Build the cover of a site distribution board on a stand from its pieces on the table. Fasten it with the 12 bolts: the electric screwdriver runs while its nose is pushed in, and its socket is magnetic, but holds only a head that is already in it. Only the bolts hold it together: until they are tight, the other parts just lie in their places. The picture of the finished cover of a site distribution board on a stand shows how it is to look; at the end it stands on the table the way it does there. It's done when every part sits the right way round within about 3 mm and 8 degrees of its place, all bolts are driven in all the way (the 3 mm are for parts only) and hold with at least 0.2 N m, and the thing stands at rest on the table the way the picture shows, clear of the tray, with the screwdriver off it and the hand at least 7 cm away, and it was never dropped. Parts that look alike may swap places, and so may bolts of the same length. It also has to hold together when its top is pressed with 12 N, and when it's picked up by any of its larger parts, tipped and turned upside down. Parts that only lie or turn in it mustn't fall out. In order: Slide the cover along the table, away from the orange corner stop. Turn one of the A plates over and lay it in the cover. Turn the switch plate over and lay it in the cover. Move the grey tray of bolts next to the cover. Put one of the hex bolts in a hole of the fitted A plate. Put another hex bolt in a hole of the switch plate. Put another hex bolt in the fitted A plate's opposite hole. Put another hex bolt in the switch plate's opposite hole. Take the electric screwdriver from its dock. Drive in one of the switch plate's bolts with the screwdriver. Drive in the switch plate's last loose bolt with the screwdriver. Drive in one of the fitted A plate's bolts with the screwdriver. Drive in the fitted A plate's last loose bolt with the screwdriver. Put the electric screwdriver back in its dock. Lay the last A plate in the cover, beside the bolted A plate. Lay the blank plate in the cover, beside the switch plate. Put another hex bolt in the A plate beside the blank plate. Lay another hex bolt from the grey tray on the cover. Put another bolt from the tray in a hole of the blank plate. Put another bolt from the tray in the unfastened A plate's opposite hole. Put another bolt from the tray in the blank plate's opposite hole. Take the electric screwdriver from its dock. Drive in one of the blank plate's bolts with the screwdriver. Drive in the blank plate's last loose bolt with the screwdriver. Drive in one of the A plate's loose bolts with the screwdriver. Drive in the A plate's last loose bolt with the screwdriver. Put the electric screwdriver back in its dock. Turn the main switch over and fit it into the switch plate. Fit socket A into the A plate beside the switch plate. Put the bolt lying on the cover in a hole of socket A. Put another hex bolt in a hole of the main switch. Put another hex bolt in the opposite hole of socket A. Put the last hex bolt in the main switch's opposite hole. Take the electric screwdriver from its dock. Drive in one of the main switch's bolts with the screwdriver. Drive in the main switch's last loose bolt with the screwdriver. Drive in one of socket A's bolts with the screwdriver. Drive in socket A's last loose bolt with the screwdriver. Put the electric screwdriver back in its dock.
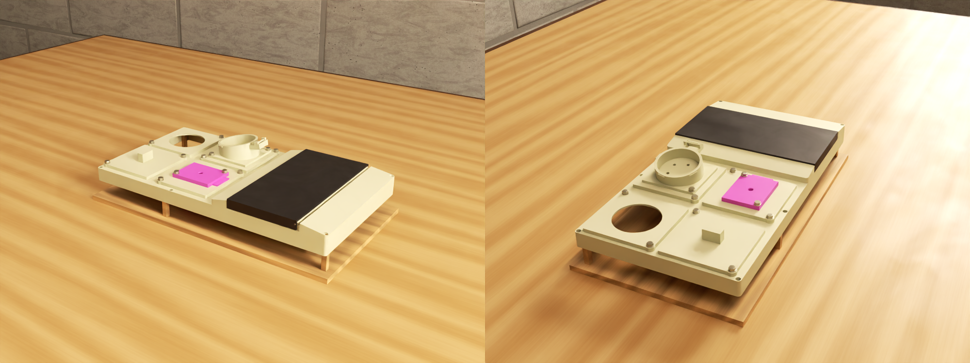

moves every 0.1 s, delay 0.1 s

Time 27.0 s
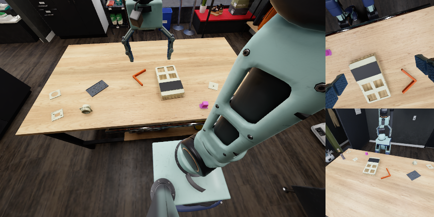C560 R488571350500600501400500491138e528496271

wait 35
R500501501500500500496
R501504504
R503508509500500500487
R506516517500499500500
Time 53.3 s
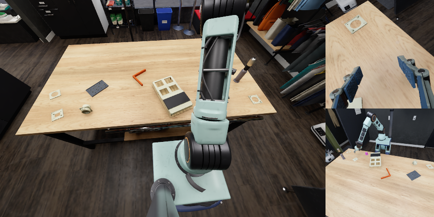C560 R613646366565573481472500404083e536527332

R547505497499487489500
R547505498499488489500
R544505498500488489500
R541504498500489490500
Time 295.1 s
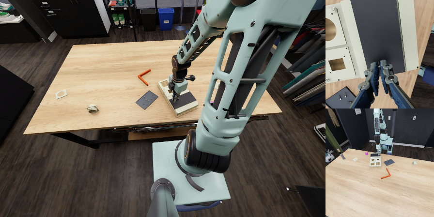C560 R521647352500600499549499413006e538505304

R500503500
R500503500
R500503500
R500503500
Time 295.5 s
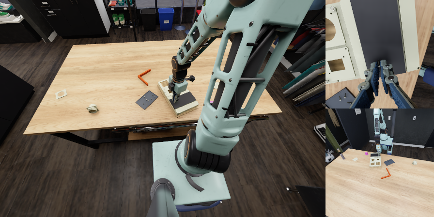C560 R521648352500600499549499413006e538506305

R500500500
hold
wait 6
R500500500500500500505
hold
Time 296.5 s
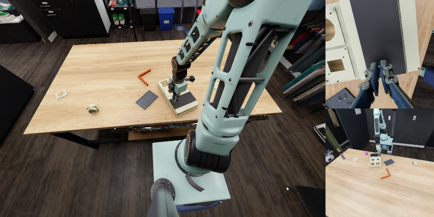C560 R521648352500600499549499413006e538506305

hold
hold
R500500500
R500498500501500499500
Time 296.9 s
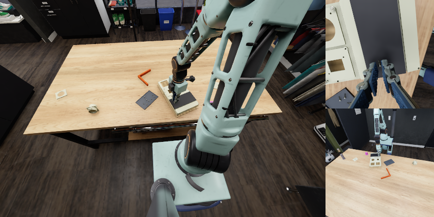C560 R521648352500600499549500413011e538506305

R500496500503501495500
R499494499506503488500
R498494500509505481506
R498497500511506478500
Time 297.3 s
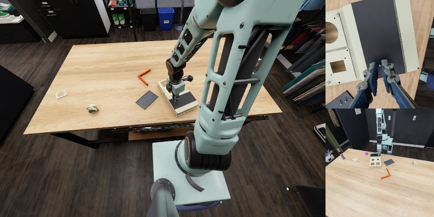C560 R521647352508600504547499412011e532504302

R498499501511506477500e457507504
R498500501512506474509
R498501501513507469500
R496500501514508465504
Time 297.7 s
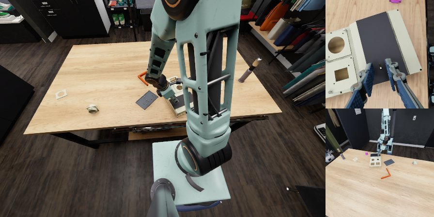C560 R521646352542589517539499408027e513507303

R496499500513508463500
R497499499512508464500
R497499499510508465500
R498499499508507471500
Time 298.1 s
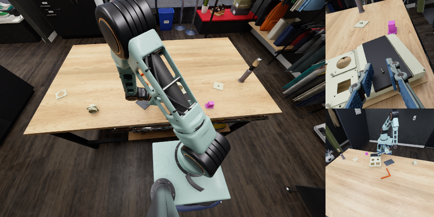C560 R520646352582552523527500404031e483528313

R499500498505504480500
R500500498502502488500
R500500500501501495500
hold
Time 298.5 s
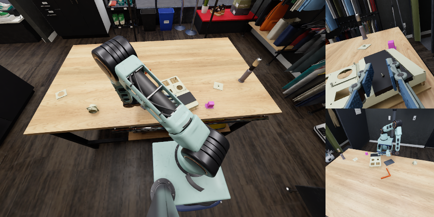C560 R519645352596521520520501402031e469548316

hold
hold
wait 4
R500501499500498500494
R500501498500493500500
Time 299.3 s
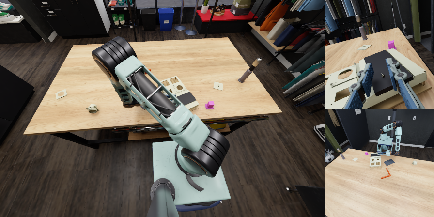C560 R519645352596520520520501402031e469548316

R500502498500488500490
R500503497500485500500
R500503497500485500494
R500503497500486500500
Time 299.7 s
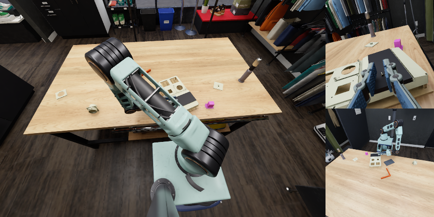C560 R520646351592520535535501406019e466547311

R500503498500488500500
R500503499500493500500
R500503500
R500503500
